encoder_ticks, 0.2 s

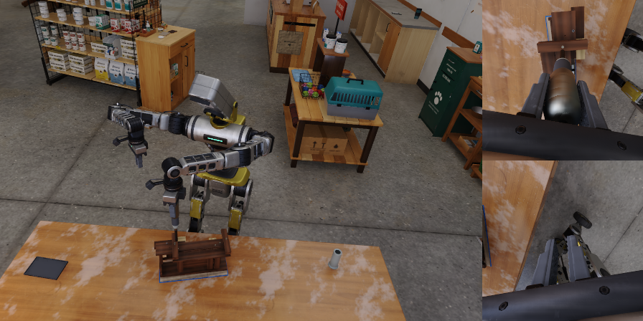R joints 110 79 -86 130 -71 105 93, 303 -300 353, 0 0 -100, -64 -77 0, 14. L joints 110 -4 -102 42 -67 96 -35, 543 -8 374, -1 0 -100, -99 -17 0, 34. Torso joints 457. Base. Camera 1435 453 1346, -79 -19 -58, -29 96 8
3305,2947,1066,3522,1237,3246,3109,14,3295,1999,886,2523,1288,3139,1649,34,457,0,0,2048

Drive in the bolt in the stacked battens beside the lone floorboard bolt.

3305,2948,1066,3523,1237,3246,3109,14,3289,2004,886,2527,1287,3133,1647,24,457,0,0,2048
